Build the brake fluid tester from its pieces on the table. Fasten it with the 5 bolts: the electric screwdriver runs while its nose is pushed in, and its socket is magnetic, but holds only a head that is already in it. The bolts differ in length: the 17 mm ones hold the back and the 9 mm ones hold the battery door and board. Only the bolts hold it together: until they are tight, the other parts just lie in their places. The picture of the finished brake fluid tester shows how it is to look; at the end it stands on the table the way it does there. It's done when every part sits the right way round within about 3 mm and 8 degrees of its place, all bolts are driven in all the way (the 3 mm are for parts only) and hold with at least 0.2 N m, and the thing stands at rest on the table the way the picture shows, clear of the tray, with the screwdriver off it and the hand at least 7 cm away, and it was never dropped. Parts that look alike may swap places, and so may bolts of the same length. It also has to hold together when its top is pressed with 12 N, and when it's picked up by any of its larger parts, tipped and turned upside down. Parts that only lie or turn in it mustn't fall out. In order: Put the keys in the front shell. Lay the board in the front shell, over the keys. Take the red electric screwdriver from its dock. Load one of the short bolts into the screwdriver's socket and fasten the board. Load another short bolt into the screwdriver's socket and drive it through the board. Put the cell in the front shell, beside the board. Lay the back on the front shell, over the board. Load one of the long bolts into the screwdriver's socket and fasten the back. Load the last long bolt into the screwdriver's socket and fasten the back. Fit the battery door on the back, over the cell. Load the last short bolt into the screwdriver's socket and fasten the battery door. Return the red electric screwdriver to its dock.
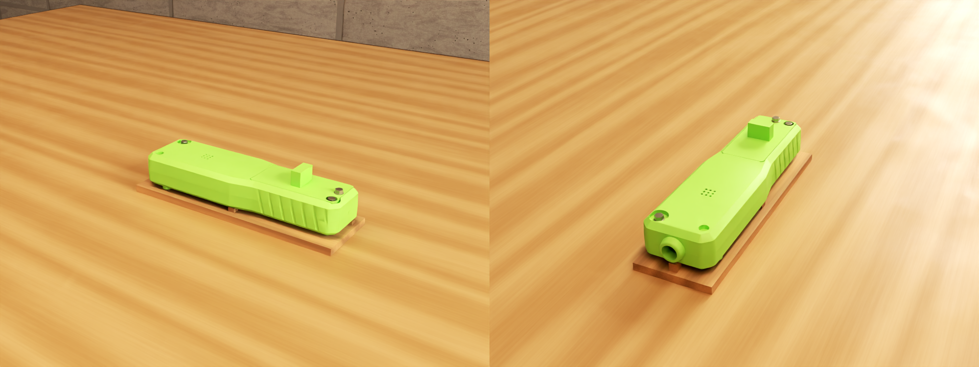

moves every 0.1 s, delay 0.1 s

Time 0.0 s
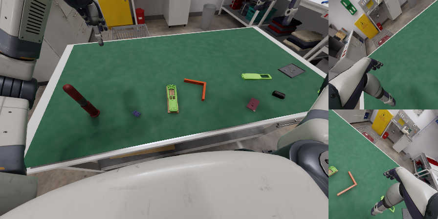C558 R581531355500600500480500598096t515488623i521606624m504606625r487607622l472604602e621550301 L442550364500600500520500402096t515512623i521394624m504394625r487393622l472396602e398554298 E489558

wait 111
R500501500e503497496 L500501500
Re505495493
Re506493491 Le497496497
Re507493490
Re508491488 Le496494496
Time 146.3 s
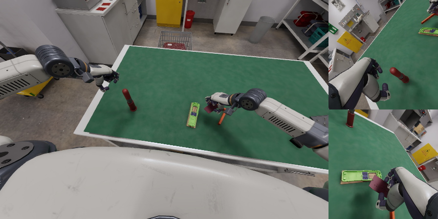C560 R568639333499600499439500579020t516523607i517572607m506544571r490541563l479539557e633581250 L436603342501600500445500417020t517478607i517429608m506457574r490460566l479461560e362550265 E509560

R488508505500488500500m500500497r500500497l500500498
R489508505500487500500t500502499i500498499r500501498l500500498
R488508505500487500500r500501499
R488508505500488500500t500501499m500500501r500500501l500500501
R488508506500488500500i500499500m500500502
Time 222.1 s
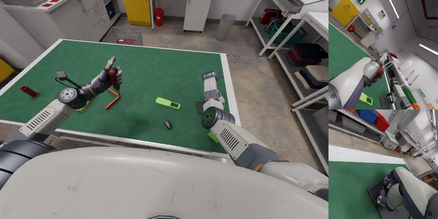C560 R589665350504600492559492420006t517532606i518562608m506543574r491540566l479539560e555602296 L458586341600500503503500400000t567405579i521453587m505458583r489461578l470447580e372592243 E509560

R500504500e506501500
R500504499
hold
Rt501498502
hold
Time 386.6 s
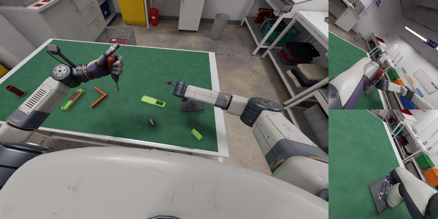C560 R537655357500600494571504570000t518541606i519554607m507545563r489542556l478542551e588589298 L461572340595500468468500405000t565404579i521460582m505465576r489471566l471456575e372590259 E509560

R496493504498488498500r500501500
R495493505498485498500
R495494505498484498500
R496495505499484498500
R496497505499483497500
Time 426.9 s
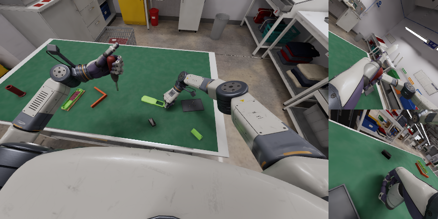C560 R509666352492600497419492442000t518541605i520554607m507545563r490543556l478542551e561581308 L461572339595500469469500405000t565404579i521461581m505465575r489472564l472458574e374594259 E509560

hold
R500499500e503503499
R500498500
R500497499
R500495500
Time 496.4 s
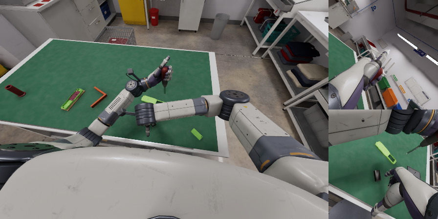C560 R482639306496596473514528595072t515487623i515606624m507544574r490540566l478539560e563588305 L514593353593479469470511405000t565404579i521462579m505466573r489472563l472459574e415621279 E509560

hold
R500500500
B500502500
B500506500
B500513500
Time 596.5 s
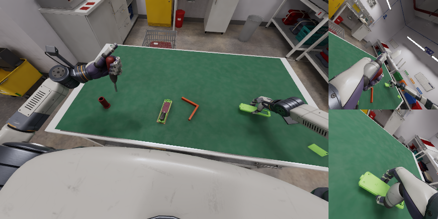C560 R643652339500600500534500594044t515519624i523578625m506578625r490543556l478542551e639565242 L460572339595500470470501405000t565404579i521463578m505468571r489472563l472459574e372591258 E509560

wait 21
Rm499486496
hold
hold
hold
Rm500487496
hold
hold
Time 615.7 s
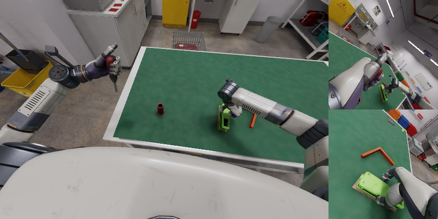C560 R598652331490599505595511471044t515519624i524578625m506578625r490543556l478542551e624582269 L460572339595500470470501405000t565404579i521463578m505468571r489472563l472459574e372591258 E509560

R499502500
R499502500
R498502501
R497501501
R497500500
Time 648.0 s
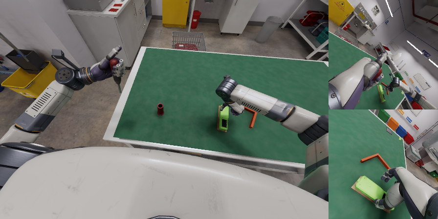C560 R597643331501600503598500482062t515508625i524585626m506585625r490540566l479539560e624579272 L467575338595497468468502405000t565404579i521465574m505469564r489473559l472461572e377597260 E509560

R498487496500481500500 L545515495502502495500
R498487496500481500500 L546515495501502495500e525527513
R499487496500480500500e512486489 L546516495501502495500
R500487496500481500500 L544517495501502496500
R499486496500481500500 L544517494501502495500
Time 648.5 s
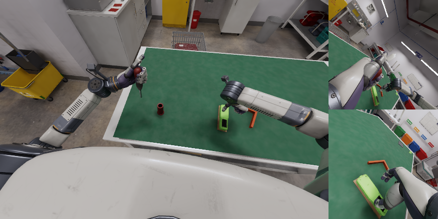C560 R596636329500600502599500516062t515508625i524585626m506585625r490540566l479539560e630571266 L490582336593488464465508407000t565404579i521465574m505469564r489473559l472461572e391612266 E509560

R499486496500481500500 L540518494501502496500e532522504
R499487495500481500500 L533518495501501497500
R498487495500480500500 L521519497500501498500
R498487496499480500500 L510518498
R499486497500481500500 L502514499
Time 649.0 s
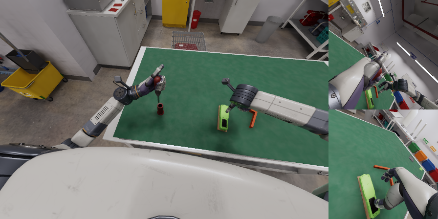C560 R596629326500600502587499549062t515508625i524585626m506585625r490540566l479539560e635566258 L506592333590482461463511408000t565404579i521465574m505469564r489473559l472461572e405622265 E509560

R499486496500481501500 L500509500
R498487495500481500500 L500504500
R498487495500481500500
R499487496500481500500
R499486496500480500500
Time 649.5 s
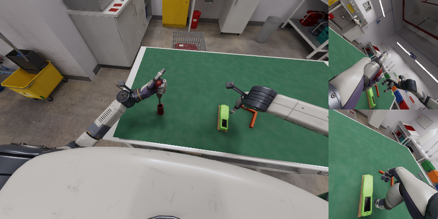C560 R595622325500600501565500576062t515508625i524585626m506585625r490540566l479539560e639560247 L507596333590482461463511408000t565404579i521465574m505469564r489473559l472461572e406622264 E509560

R499487496500480500500
R499487495500481500500
R499487496500481500500
R498486496500481501500
R498486496500481501500
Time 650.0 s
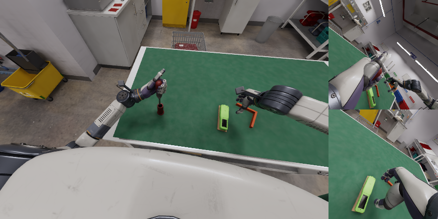C560 R594615323500600500535500594062t515508625i524585626m506585625r490540566l479539560e641555236 L507596333590482461463511408000t565404579i521465574m505469564r489473559l472461572e406622264 E509560

R499486496500481500500
R499487496500481500500 L500499499501500500500
R500488496500481500500
R500488496500481500500
R499487496500481500500
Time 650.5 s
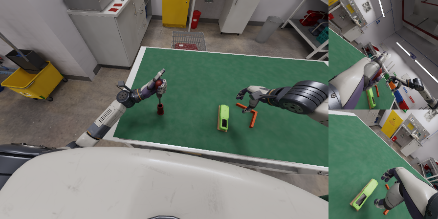C560 R593609321500600500505500600062t515508625i524585626m506585625r490540566l479539560e642552229 L507595333590482461463512408000t565404579i521465574m505469564r489473559l472461572e407623264 E509560

R498487497500481500500
R498488497500483500500
R499491497500487500500
R499494498500491500500
hold
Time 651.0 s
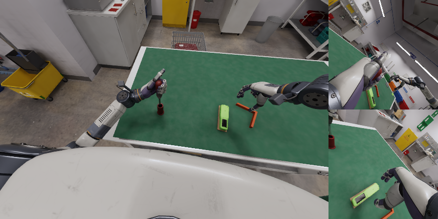C560 R593603319500600500474500597062t515508625i524585626m506585625r490540566l479539560e642550224 L507595333590482461463512408000t565404579i521465574m505469564r489473559l472461572e407623264 E509560

hold
hold
hold
R500500499
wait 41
L500501500
L501503500
L501506500
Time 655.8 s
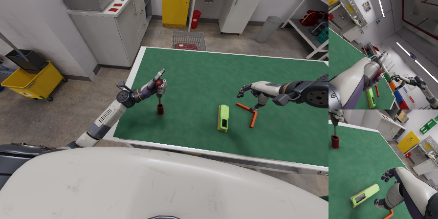C560 R593602319500600500471500596062t515508625i524585626m506585625r490540566l479539560e642550224 L507596333590482461463512408000t565404579i521465574m505469564r489473559l472461572e407623264 E509560

L501510499501500501500
L501515500e504503495
L501520500
L501523500
R500500500 L500524500
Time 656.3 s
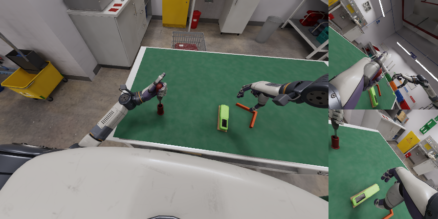C560 R593603319500600500471500596062t515508625i524585626m506585625r490540566l479539560e642550224 L507604333590482461463512408000t565404579i521465574m505469564r489473559l472461572e411625261 E509560

L500523500
L500521500e507504496
L501518500
L500514499
L500510499
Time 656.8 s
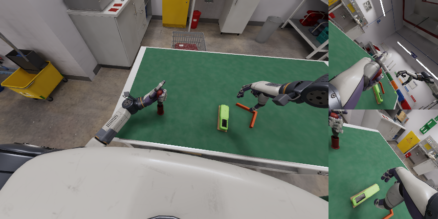C560 R593602319500600500471500596062t515508625i524585626m506585625r490540566l479539560e642550224 L507614333590482461463512408000t565404579i521465574m505469564r489473559l472461572e414627259 E509560

L500508499
L500506500
L499505501
L499504501l500500498
L500504501r500499497
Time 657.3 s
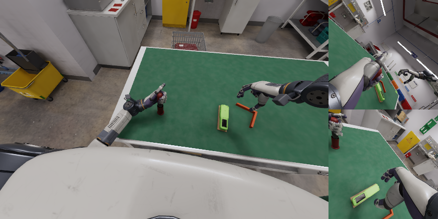C560 R592602319500600500471500596062t515508625i524585626m506585625r490540566l479539560e642550224 L507618333590482461463512408000t566404579i521465574m505469564r489473559l472461572e416628258 E509560

L500503501
hold
hold
hold
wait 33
L499502501500500499500i500500497r500500498l500500499
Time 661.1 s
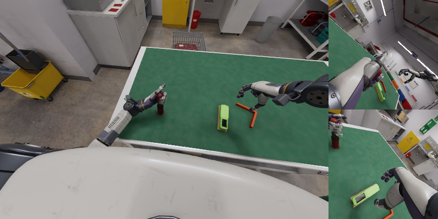C560 R592602319500600500471500596062t515508625i524585626m506585625r490540566l479539560e642550224 L507619333591483461463512408000t566404579i521465574m505469564r489473559l472461571e416628258 E509560

Li500494508m500495513r500496513l500497504
Li500477523m500477535r500479535l498484514
Li501463526m500450543r498455542l496475516
Li502460520m500453530r501456529l496476512
Li502475509m500475510r499474511l498486505
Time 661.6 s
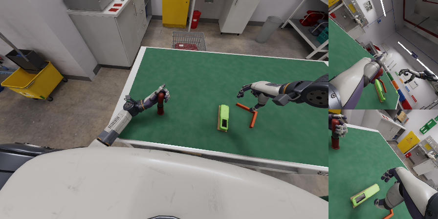C560 R593602319500600500471500596062t515508625i524585626m506585625r490540566l479539560e642550224 L507619333590482461463512408000t565404580i522429602m505426609r489434603l469437589e416628258 E509560

Li501490503m500490502r498488503l499494502
L500501500500500500500l500498501
hold
L501500500
hold
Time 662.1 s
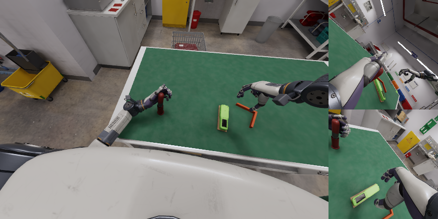C560 R593602319500600500471500596062t515508625i524585626m506585625r490540566l479539560e642550224 L507619333590482461463512408000t565404580i523419605m505416611r487422606l468431591e416628258 E509560

hold
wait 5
L500501499
L500501499500500502500e494497502
L499502498499500506500
L497503498498500509500
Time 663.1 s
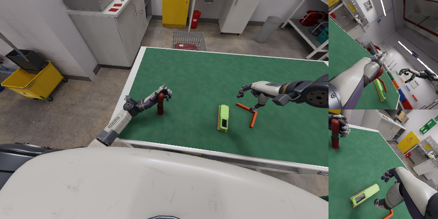C560 R592603319500600500471500596062t515508625i524585626m506585625r490540566l479539560e641550224 L507620333591486461462510408000t564404580i523419605m505416611r487422606l468431591e414627258 E509560

L495505496498500511500
L494505496498500512500
L494504495498500509500
L494503496498500506500
L494503495
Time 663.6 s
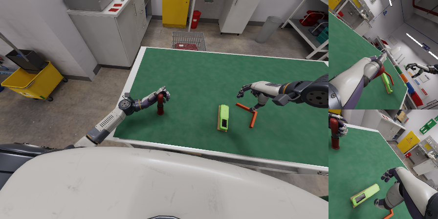C560 R593603319500600500471500596062t515508625i524585626m506585625r490540566l479539560e642550224 L504622331592499461461501408000t565404580i523419605m505416611r487422606l468431591e403621260 E509560

L495502496
L496502496
L496503497t499500500
Ll499503499
Li499513493m500514492r501513492l499503499
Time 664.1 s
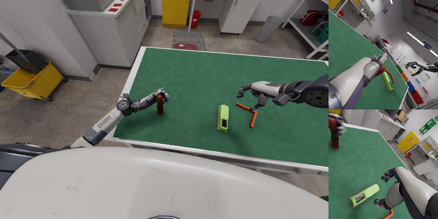C560 R592603319500600500471500596062t515508625i524585626m506585625r490540566l479539560e641550224 L503623329592500461461501408000t565404579i523419605m505416611r487422606l469429592e402621259 E509560

hold
Li499512492m500513491r500513492
Li500510491m500511490r500511490
Li500509491m500510490r500509490
Li500500501m500509489r500501500
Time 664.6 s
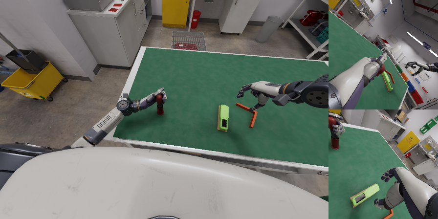C560 R592603319500600500471500596062t515508625i524585626m506585625r490540566l479539560e641550224 L503623329592500460460501408000t565404579i522438593m505438595r488442592l469429592e402621259 E509560

Lm500507489r500497503
Li500501498m500501499r500501498l500506496
Li500502498m500501498r500502498l500506495
Li500503497m500502497r500502497l500506496
Li500503497r500503497
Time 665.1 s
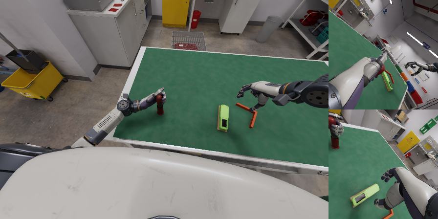C560 R592603319500600500471500596062t515508625i524585626m506585625r490540566l479539560e641550224 L503623329592499460460501408000t565405579i522438593m505441592r487442592l469432590e402621259 E509560

Li500504496m500503496r500503496
Ll500505497
Li500503496r501502497
Lm500502496
Lr500502497
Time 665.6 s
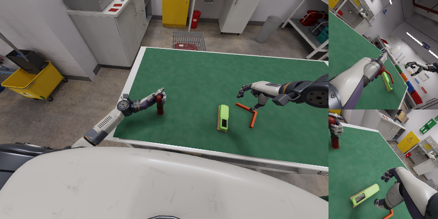C560 R592603319500600500471500596062t515508625i524585626m506585625r490540566l479539560e641550224 L503623329592499460460501408000t566405579i522441592m505443591r488444590l470434589e402621259 E509560

Li500502497
L496501500m500502497
L496499499i500502497r500502497
L496496499
L496492499i500502497m500502497
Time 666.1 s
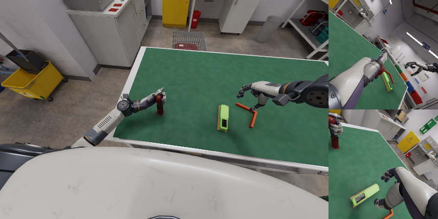C560 R592603319500600500471500596062t515508625i524585626m506585625r490540566l479539560e641550224 L503622329592499460460501408000t566405579i522442591m505445590r487445589l469434589e402621258 E509560

L497487500i500502497
L497483500i500502497m500502496r501502498
L497478499i500502497r501502498
L498474500i500502497m500502496r500502498e483486510
L498470501i500502497r500502497
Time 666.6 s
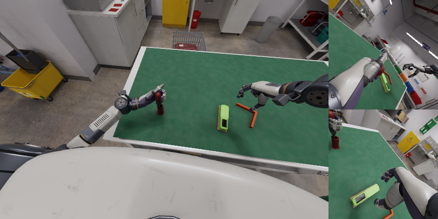C560 R592603319500600500471500596062t515508625i524585626m506585625r490540566l479539560e641550224 L503613329592499461461500408000t566405579i522444591m505447589r488447589l469436588e398618261 E509560

L499467501i500502497
L499465501m500502496l500502499
L498466500i500502497r501502497
L499472500
L500479500m500502497l501501499
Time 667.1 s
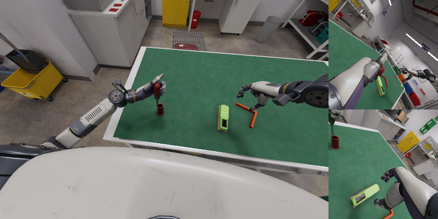C560 R593603319500600500471500596062t515508625i524585626m506585625r490540566l479539560e642550224 L503597329592499461461500408000t566405579i521445590m505449588r488449587l469438587e391610268 E509560

L500488500i501502497m500502497r500502497l501501499
Lt498499501m500502496
Li500502497l500501499
Lm500502496r500502497
Li499502496l500501499
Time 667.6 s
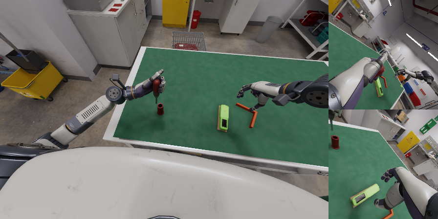C560 R592603319500600500471500596062t515508625i524585626m506585625r490540566l479539560e642550224 L502594329592500461461500408000t568406579i522446590m505450587r488451586l470439586e389609269 E509560

Ll500501499
Li500502496m500501496r500501497
Lm500501496r500501497l500501499
Li500502496
L500499500501500501500m500501496r500501497l500501499
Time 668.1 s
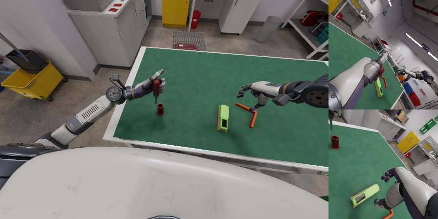C560 R592603319500600500471500596062t515508625i524585626m506585625r490540566l479539560e642550224 L502594329592500461461500408000t568406579i522448589m505452586r488453584l469440584e389609269 E509560

Lr500501497l500501499
Li500502496m500501496r500501497
Lm500501496r500501497l500501499
Lr500501497
Li500502496m500501496r500501497
